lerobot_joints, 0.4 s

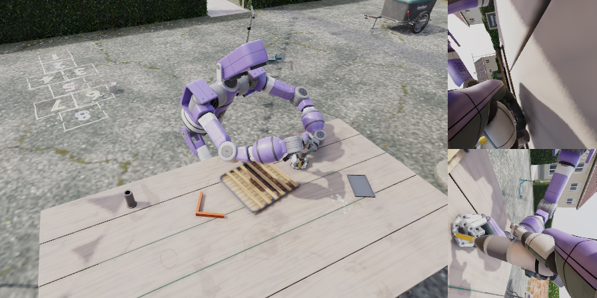R joints 97 15 -44 71 101 -75 -117, 612 73 181, 50 63 -59, -76 65 4, 0, tips 72 92 78, 21 34 81, 4 36 71, -12 43 47. L joints 98 44 -90 74 -25 55 5, 562 68 5, 54 -71 -45, 80 60 0, 0, tips 18 -42 105, 19 -53 107, 7 -45 63, -10 -43 56. Torso joints 320. Base. Camera 1062 -961 1063, -55 53 -64, 70 72 -1
{"right_j1.pos": 97.0, "right_j2.pos": 15.0, "right_j3.pos": -43.5, "right_j4.pos": 71.2, "right_j5.pos": 100.8, "right_j6.pos": -74.6, "right_j7.pos": -117.1, "right_grip.pos": 0, "right_thumb_x.pos": 71.8, "right_thumb_y.pos": 92.3, "right_thumb_z.pos": 78.4, "right_index_x.pos": 20.8, "right_index_y.pos": 33.5, "right_index_z.pos": 80.6, "right_middle_x.pos": 4.5, "right_middle_y.pos": 36.0, "right_middle_z.pos": 70.8, "right_ring_x.pos": -12.1, "right_ring_y.pos": 42.6, "right_ring_z.pos": 47.0, "left_j1.pos": 98.2, "left_j2.pos": 43.5, "left_j3.pos": -89.9, "left_j4.pos": 74.2, "left_j5.pos": -25.2, "left_j6.pos": 55.3, "left_j7.pos": 4.8, "left_grip.pos": 0, "left_thumb_x.pos": 18.3, "left_thumb_y.pos": -41.8, "left_thumb_z.pos": 105.4, "left_index_x.pos": 19.4, "left_index_y.pos": -53.1, "left_index_z.pos": 107.2, "left_middle_x.pos": 6.6, "left_middle_y.pos": -44.6, "left_middle_z.pos": 63.2, "left_ring_x.pos": -10.0, "left_ring_y.pos": -43.1, "left_ring_z.pos": 55.9, "t1.pos": 319.8, "forward.pos": 0.0, "left.pos": 0.0, "turn_left.pos": 0.0}

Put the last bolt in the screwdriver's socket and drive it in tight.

{"right_j1.pos": 100.0, "right_j2.pos": 13.9, "right_j3.pos": -43.1, "right_j4.pos": 68.2, "right_j5.pos": 101.2, "right_j6.pos": -76.4, "right_j7.pos": -116.7, "right_grip.pos": 0, "right_thumb_x.pos": 64.6, "right_thumb_y.pos": 95.4, "right_thumb_z.pos": 80.7, "right_index_x.pos": 21.4, "right_index_y.pos": 32.1, "right_index_z.pos": 74.4, "right_middle_x.pos": 5.5, "right_middle_y.pos": 37.4, "right_middle_z.pos": 64.2, "right_ring_x.pos": -13.1, "right_ring_y.pos": 45.3, "right_ring_z.pos": 46.4, "left_j1.pos": 97.9, "left_j2.pos": 43.4, "left_j3.pos": -89.9, "left_j4.pos": 74.1, "left_j5.pos": -25.2, "left_j6.pos": 55.3, "left_j7.pos": 4.6, "left_grip.pos": 0, "left_thumb_x.pos": 18.3, "left_thumb_y.pos": -45.8, "left_thumb_z.pos": 103.4, "left_index_x.pos": 19.6, "left_index_y.pos": -49.0, "left_index_z.pos": 105.2, "left_middle_x.pos": 6.6, "left_middle_y.pos": -44.6, "left_middle_z.pos": 63.1, "left_ring_x.pos": -10.0, "left_ring_y.pos": -43.2, "left_ring_z.pos": 55.8, "t1.pos": 319.8, "forward.pos": 0.0, "left.pos": 0.0, "turn_left.pos": 0.0}
